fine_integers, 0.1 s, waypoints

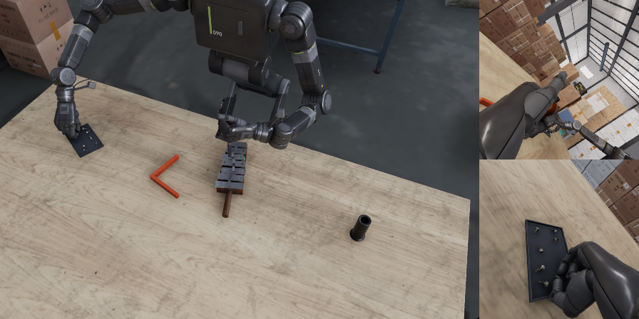R 488 -463 2, 1 0 -100, 89 45 0, 2, tips 18 34 106, 18 60 108, 6 43 74, -10 41 66, -21 39 59. L 380 97 239, -26 -94 21, -97 24 -10, 0, tips 67 -95 79, 22 -32 70, 5 -30 61, -11 -29 58, -29 -50 72. Base. Camera 1167 517 1083, -58 -25 -77, -40 91 1
48772,-46315,189,16488,26670,-5,224,1779,3426,10624,1835,5969,10799,614,4330,7410,-1003,4068,6596,-2071,3927,5914,38014,9668,23896,8278,-12063,11690,0,6661,-9518,7875,2157,-3235,6981,490,-2967,6103,-1094,-2864,5849,-2943,-4973,7208,0,0,0

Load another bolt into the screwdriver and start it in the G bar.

48899,-46344,-3,16480,26665,4,200,1788,3469,10655,1837,5932,10765,623,4281,7348,-1016,4080,6561,-2064,3927,5920,37992,9681,23935,8283,-12088,11690,0,6435,-9589,7962,2217,-3504,6400,515,-3349,5916,-1096,-3069,5551,-2941,-4978,7171,-2,-30,3
